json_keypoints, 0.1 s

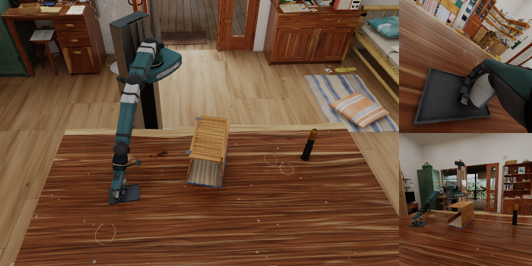R 481 -678 2, 18 -8 -98, 36 -92 14, 1, tips 18 35 106, 19 59 107, 6 44 74. Base. Camera 1321 -1146 1282, -44 57 -69, 79 62 1
{"arm": {"points": [459.6, -667.6, 119.7, 477.6, -667.8, 0.6, 485.2, -687.2, 3.6], "thumb": [17.7, 35.1, 106.2], "index": [18.6, 58.6, 107.4], "middle": [6.2, 43.6, 74.1]}, "base": [0.0, 0.0, 0.000]}

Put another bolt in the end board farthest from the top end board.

{"arm": {"points": [460.0, -667.7, 118.1, 478.0, -668.0, -1.0, 485.7, -687.8, 2.1], "thumb": [17.6, 34.5, 106.4], "index": [18.1, 59.3, 108.1], "middle": [6.1, 43.7, 74.3]}, "base": [0.2, 0.0, 0.000]}
